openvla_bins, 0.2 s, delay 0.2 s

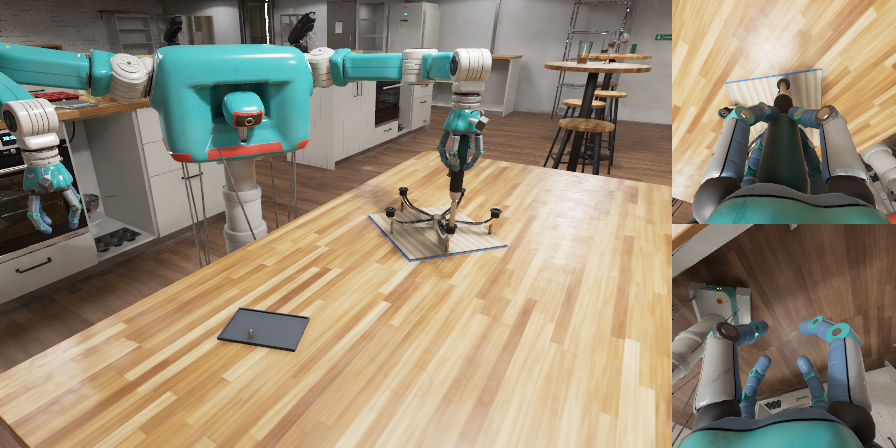R -579 -5 897, -1 91 41, -97 -10 21, 50, tips 0 -31 123, 31 0 123, 0 32 123, -31 0 123. L 282 -136 984, 0 93 37, -60 30 -75, 24, tips 0 16 122, 15 0 122, 0 -22 122, -22 0 122. Base. Camera 512, 0 -91 -41

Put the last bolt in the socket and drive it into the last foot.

128 128 128 128 128 128 100 128 128 128 128 128 128 128 128 128 128 128 128 127 125 127 128 126 128 19 128 128 128 128 128 128 128 128 128 128 128 128 128 128 128
